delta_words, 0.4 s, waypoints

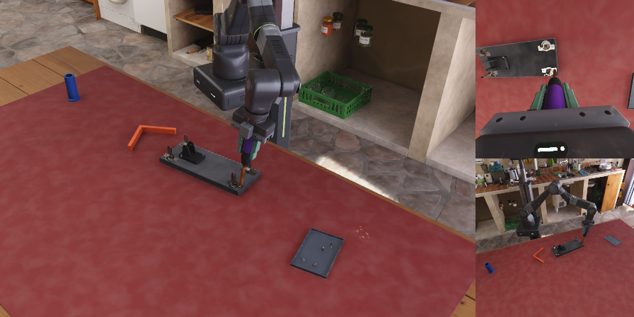R 26 816 1163, -15 99 9, 81 17 -56, 30. Base. Camera 971, 0 59 81, 100 0 0

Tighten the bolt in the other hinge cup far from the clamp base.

R left 6 away 5 tipnear 1 tipright 2 close 30 B500500500
